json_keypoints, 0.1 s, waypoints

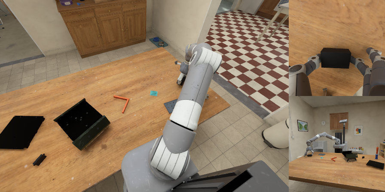R 559 -503 44, 0 0 -100, 45 -90 0, 75, tips 0 -54 176, 30 95 176, 0 44 178, -30 95 176. Base. Camera 8 124 781, 56 -26 -79, -42 -91 0
{"arm": {"points": [558.8, -502.7, 164.5, 537.9, -460.2, 44.3, 580.4, -545.4, 44.6], "thumb": [0.0, -54.0, 175.8], "index": [30.3, 94.8, 176.0], "middle": [0.0, 44.4, 177.8], "ring": [-30.3, 94.8, 176.0]}, "base": [0.0, 0.0, 0.000]}

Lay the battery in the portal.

{"arm": {"points": [561.1, -502.2, 189.7, 542.0, -467.1, 69.5, 577.7, -539.3, 69.8], "thumb": [0.0, -33.0, 173.1], "index": [30.3, 94.0, 175.8], "middle": [0.0, 13.1, 170.7], "ring": [-30.3, 94.0, 175.8]}, "base": [0.7, 0.0, 0.001]}
